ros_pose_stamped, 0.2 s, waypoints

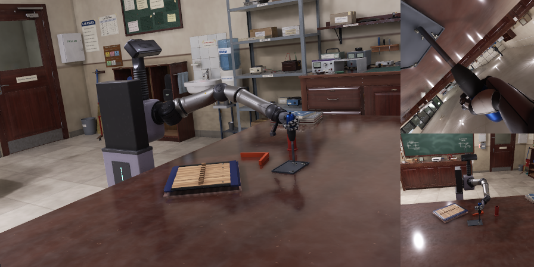R 24 -822 162, -96 -25 -10, 25 -97 -4, 0, tips 13 41 102, 18 48 103, 3 35 103, -10 46 101. Base. Camera -1496 -1586 526, 76 61 -20, 60 -79 -11
pose: {position: {x: 0.0238, y: -0.8218, z: 0.1618}, orientation: {x: 0.735, y: 0.110, z: -0.666, w: 0.070}}
gripper: {position: 0.0000}
thumb: {thumb_x: 0.0131, thumb_y: 0.0408, thumb_z: 0.1020}
index: {index_x: 0.0181, index_y: 0.0478, index_z: 0.1028}
middle: {middle_x: 0.0034, middle_y: 0.0351, middle_z: 0.1029}
ring: {ring_x: -0.0098, ring_y: 0.0457, ring_z: 0.1010}
base: {forward: 0.0000, left: 0.0000, turn_left: 0.000}

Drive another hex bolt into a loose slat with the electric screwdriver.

pose: {position: {x: 0.0290, y: -0.8254, z: 0.1718}, orientation: {x: 0.740, y: 0.110, z: -0.660, w: 0.070}}
thumb: {thumb_x: 0.0117, thumb_y: 0.0498, thumb_z: 0.0981}
index: {index_x: 0.0172, index_y: 0.0417, index_z: 0.1004}
middle: {middle_x: 0.0035, middle_y: 0.0343, middle_z: 0.1028}
ring: {ring_x: -0.0097, ring_y: 0.0456, ring_z: 0.1009}
base: {forward: -0.0001, left: 0.0000, turn_left: -0.001}
